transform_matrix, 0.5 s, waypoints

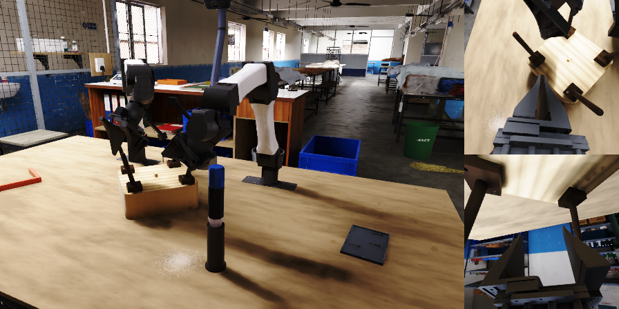R 426 -46 926, 61 -18 -77, 21 98 -6, 74. L 436 111 957, 6 -74 -67, -98 9 -19, 6. Camera 1135 604 1220, -88 -37 -30, -39 92 2
right matrix: -0.761 0.212 0.613 0.426 0.129 0.976 -0.178 -0.046 -0.636 -0.056 -0.770 0.926; gripper: 0.074
left matrix: -0.196 -0.979 0.062 0.436 -0.671 0.087 -0.737 0.111 0.715 -0.186 -0.674 0.957; gripper: 0.006

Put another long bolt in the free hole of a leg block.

right matrix: -0.761 0.211 0.613 0.426 0.128 0.976 -0.177 -0.046 -0.636 -0.057 -0.770 0.926
left matrix: -0.109 -0.990 -0.085 0.461 -0.548 0.131 -0.826 0.059 0.830 -0.043 -0.557 0.909; gripper: 0.000
